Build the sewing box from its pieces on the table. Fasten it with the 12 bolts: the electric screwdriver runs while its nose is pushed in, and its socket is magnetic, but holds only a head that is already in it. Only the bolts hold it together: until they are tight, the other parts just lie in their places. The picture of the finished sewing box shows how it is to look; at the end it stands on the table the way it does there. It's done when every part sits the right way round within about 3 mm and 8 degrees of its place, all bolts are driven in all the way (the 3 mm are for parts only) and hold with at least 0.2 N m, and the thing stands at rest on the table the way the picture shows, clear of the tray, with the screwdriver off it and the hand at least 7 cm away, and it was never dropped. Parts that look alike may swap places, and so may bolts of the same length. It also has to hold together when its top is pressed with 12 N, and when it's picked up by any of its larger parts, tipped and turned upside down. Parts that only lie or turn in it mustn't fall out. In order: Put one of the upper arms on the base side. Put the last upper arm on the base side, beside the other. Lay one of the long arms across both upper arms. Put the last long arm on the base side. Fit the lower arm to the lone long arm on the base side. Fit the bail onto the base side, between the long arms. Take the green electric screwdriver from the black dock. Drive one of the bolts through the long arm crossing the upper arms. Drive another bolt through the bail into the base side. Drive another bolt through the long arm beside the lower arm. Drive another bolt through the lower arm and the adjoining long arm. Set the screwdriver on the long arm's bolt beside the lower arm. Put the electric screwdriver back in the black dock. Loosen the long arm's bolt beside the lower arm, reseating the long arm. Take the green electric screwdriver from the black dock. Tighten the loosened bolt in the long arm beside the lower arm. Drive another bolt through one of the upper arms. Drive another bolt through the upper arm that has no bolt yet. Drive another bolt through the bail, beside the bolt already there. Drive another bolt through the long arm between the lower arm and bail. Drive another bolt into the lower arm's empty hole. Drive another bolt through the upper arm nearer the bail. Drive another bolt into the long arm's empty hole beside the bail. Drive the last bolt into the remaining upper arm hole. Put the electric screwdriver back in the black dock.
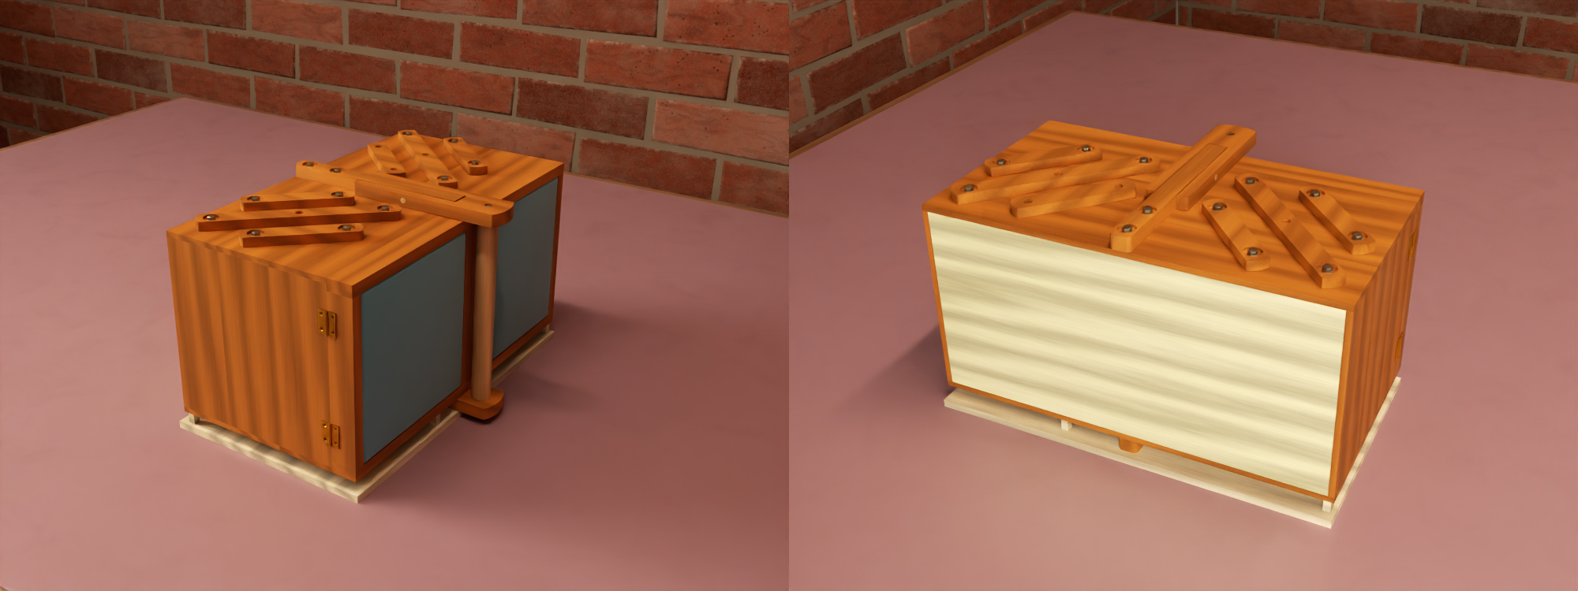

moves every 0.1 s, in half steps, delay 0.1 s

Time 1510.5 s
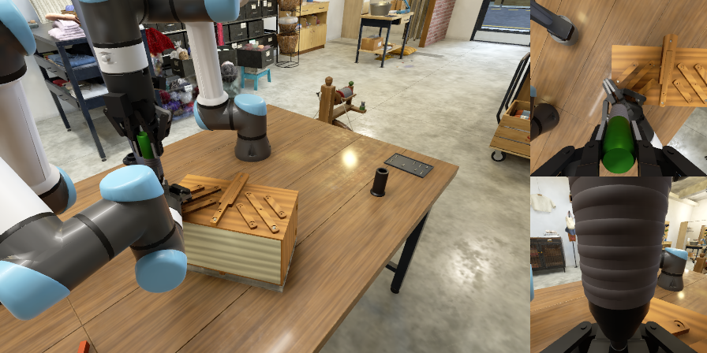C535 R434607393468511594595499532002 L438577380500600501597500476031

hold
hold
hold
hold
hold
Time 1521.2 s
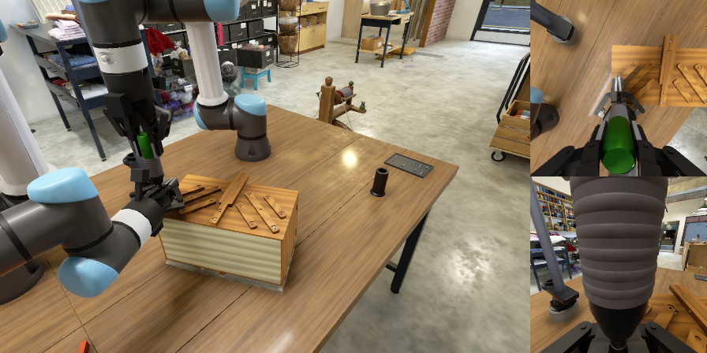C535 R440607394517511598599499483002 L438577380500600501597500476031

R496500498500492500500
hold
hold
hold
hold
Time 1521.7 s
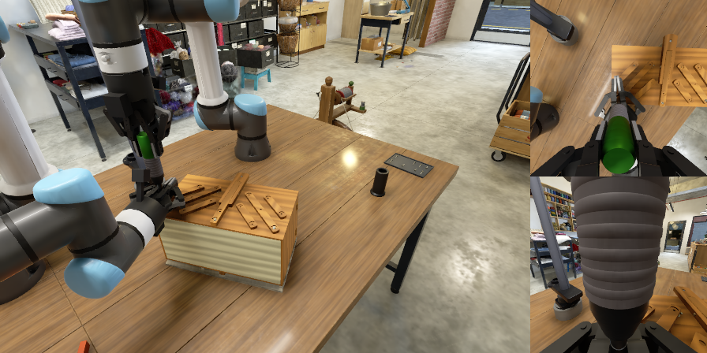C535 R440607394514510598599499486002 L438577380500600501597500476031

hold
hold
hold
hold
hold
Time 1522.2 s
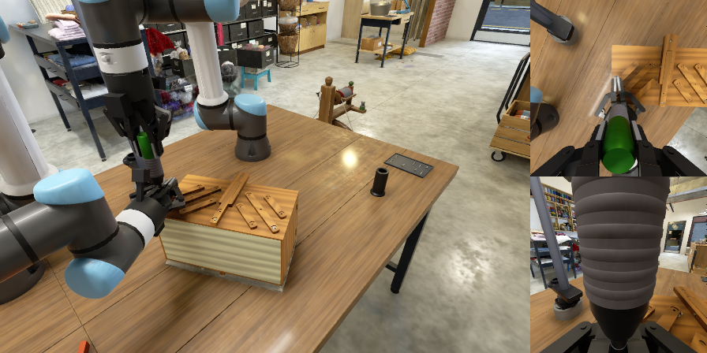C535 R440607394514510599599499486002 L438577380500600501597500476031

hold
hold
R499500496499498501500
R499500496499496501500
R499500496499494501500
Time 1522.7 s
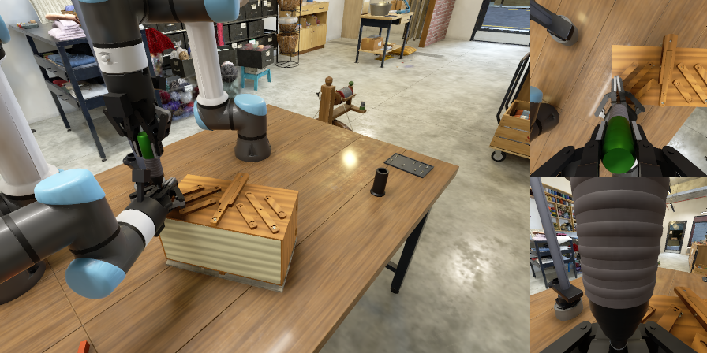C535 R440607394513511599599499487002 L438577380500600501597500476031

R497500494500490500500
R497500494500490500500
R497500494499490501500
R497500494499490501500
R499498493
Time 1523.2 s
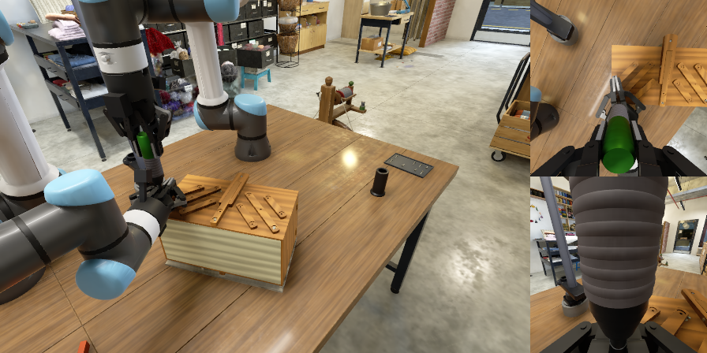C535 R439607394505511599600500495002 L438577380500600501597500476031

hold
R500500494500498500500
hold
hold
hold
hold
